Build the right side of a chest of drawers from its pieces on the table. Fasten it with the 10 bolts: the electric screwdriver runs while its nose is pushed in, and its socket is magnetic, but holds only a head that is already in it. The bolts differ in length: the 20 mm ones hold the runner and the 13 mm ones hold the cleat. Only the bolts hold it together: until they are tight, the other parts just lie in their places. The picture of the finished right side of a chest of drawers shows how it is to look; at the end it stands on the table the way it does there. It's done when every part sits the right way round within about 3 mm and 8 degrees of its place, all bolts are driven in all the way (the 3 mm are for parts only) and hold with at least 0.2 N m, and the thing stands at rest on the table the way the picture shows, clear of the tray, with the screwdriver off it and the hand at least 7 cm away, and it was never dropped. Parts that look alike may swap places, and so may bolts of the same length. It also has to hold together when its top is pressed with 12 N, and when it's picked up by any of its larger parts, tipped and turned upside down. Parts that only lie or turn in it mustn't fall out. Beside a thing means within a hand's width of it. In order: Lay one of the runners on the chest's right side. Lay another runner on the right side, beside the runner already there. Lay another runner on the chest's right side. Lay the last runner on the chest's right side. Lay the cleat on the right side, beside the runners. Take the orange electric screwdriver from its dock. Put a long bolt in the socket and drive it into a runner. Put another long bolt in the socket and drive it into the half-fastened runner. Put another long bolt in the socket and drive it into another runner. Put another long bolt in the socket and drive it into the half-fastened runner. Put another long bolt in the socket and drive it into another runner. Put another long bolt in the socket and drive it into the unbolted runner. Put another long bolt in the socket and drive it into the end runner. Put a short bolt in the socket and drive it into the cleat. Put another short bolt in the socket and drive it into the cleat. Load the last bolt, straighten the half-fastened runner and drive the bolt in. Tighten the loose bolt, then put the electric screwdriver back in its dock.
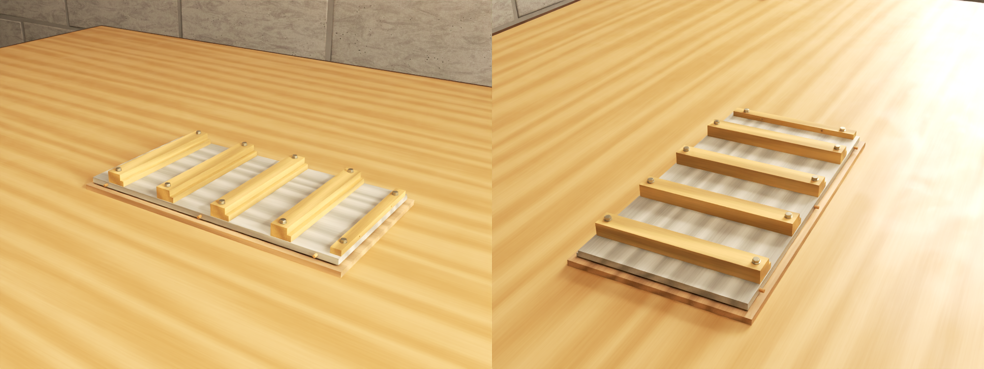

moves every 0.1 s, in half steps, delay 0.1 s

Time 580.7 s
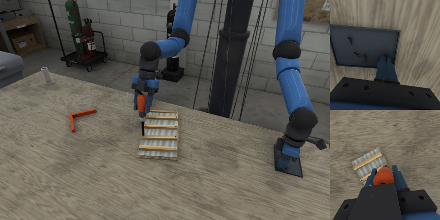C536 R473625422483593467407497537039e513581515 L611665387501600500455500411001e620577460

R500526500
R500524500
R500518500
R500514500
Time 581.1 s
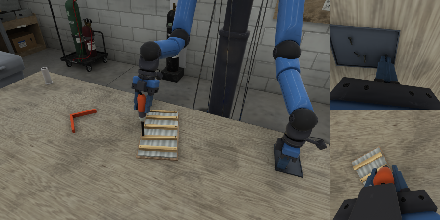C536 R473625422483593467407497538039e513581515 L610665387501600500455500411001e620577460

R500510500
hold
R501510502
hold
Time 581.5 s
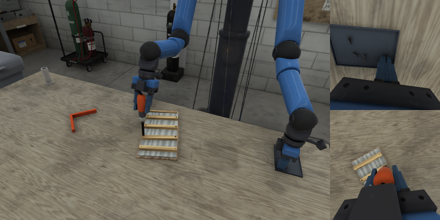C536 R473625422484593467407497538039e513581515 L610665387501600500455501411001e620577460

hold
R500510500
hold
hold
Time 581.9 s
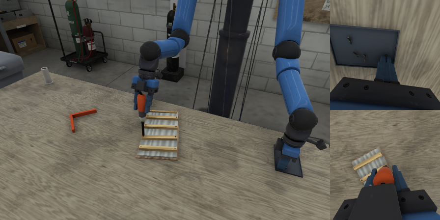C536 R473624422484593467407497538039e513581515 L610665387501600500455501411001e620577460

hold
hold
hold
hold
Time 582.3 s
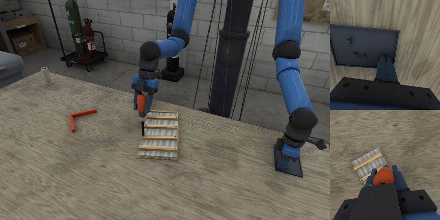C536 R473624422484593467407497538039e513581515 L610665387501600500455501411001e620577460

hold
hold
hold
hold
